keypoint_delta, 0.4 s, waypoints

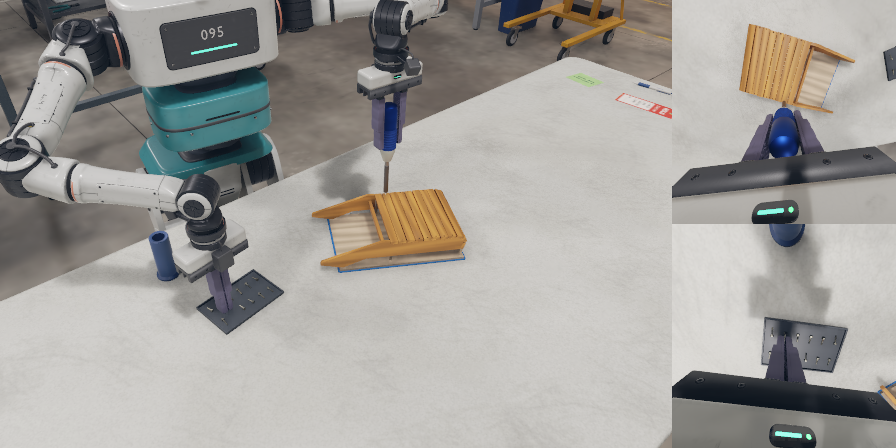R -223 794 724, 3 100 -1, 69 -1 73, 2. L 110 600 1023, 2 100 -1, -85 2 -53, 37. Base. Camera 809, 0 63 77, 100 0 0

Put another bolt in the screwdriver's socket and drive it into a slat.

R499500500504501503498501497 L501499503507500504490500494 B500500500
